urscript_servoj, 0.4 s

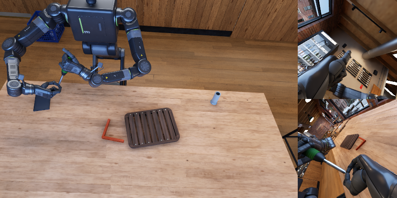R joints 64 46 -67 73 141 -81 3, 433 -151 958, -79 57 -23, 61 74 -27, 0, tips 18 41 106, 19 53 108, 7 45 63, -10 43 56, -22 42 51. L joints 55 20 -63 92 -1 48 144, 359 -95 1145, -76 -59 26, -62 55 -56, 0, tips 65 -95 79, 22 -33 65, 5 -30 62, -11 -27 56, -27 -39 72. Torso joints 282. Base. Camera 1212 330 1881, -61 3 -79, -2 100 6
servoj([1.1123, 0.8041, -1.1746, 1.2694, 2.4657, -1.4222, 0.0493]) # right
rq_move(255) # right
set_thumb([0.018, 0.041, 0.106]) # right
set_index([0.019, 0.053, 0.108]) # right
set_middle([0.007, 0.045, 0.063]) # right
set_ring([-0.010, 0.043, 0.056]) # right
set_little([-0.022, 0.042, 0.051]) # right
servoj([0.9636, 0.3491, -1.0932, 1.6002, -0.0130, 0.8429, 2.5129]) # left
rq_move(255) # left
set_thumb([0.065, -0.095, 0.079]) # left
set_index([0.022, -0.033, 0.065]) # left
set_middle([0.005, -0.030, 0.062]) # left
set_ring([-0.011, -0.027, 0.056]) # left
set_little([-0.027, -0.039, 0.072]) # left
set_torso([0.282])
set_base([0.000, 0.000, 0.0000])

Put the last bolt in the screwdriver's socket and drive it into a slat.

servoj([1.1700, 0.6945, -1.2086, 1.1136, 2.4535, -1.6106, 0.0510]) # right
set_thumb([0.019, 0.045, 0.103]) # right
set_index([0.021, 0.047, 0.103]) # right
set_little([-0.021, 0.042, 0.051]) # right
servoj([0.9648, 0.3477, -1.0941, 1.5978, -0.0151, 0.8455, 2.5113]) # left
set_thumb([0.064, -0.095, 0.079]) # left
set_index([0.022, -0.036, 0.061]) # left
set_middle([0.005, -0.034, 0.057]) # left
set_ring([-0.011, -0.029, 0.053]) # left
set_little([-0.028, -0.039, 0.070]) # left
set_base([0.000, 0.000, -0.0001])
